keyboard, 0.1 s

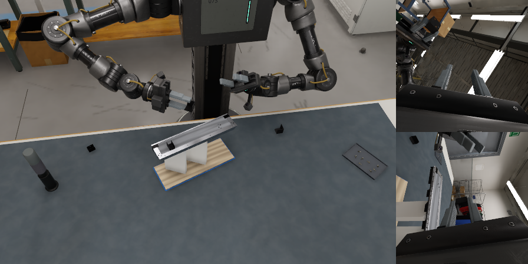R -33 819 770, 94 6 -34, 11 -99 13, 26. L 113 780 848, -64 -61 -46, 75 -61 -24, 46. Base. Camera 1099, 0 78 62, 100 -1 0

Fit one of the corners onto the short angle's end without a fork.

R> d13 r6 w8 k7 e1 l3 x3
